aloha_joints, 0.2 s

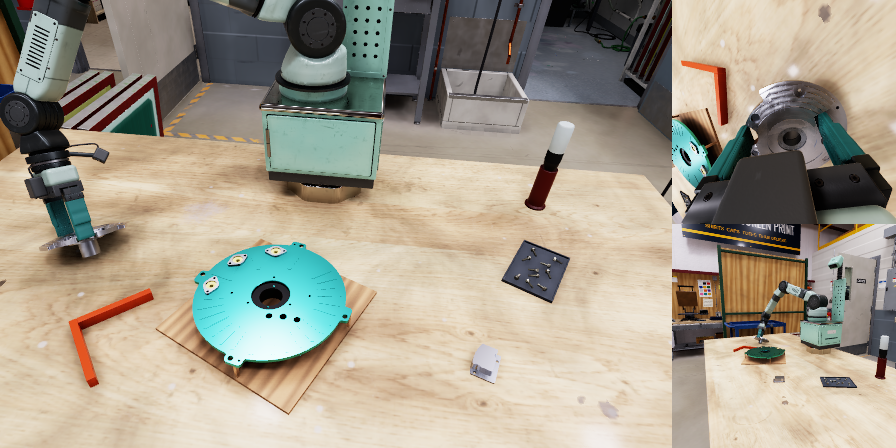R joints 73 63 16 88 24 36 -54, 340 -442 61, 39 27 -88, -42 -80 -43, 90. Camera 916 107 600, -78 -6 -62, -11 99 3
[1.267, 1.103, 0.277, 1.538, 0.418, 0.631, -0.946, 0.96]

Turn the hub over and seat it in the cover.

[1.271, 1.075, 0.276, 1.552, 0.415, 0.641, -0.944, 0.83]
